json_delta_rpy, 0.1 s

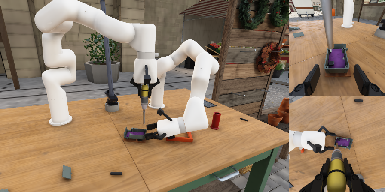R 431 56 258, 0 1 -100, -34 -94 0, 31. L 435 85 47, -48 -82 -31, -86 50 0, 78. Camera 1054 -230 480, -86 39 -33, 41 91 3

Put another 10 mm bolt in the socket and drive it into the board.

{"right": {"position": {"x": -4.0, "y": -10.1, "z": -3.4}, "rotation": {"roll": -0.1, "pitch": 0.0, "yaw": -1.7}, "grip": 0.00}, "left": {"position": {"x": -4.2, "y": -7.3, "z": -3.8}}}
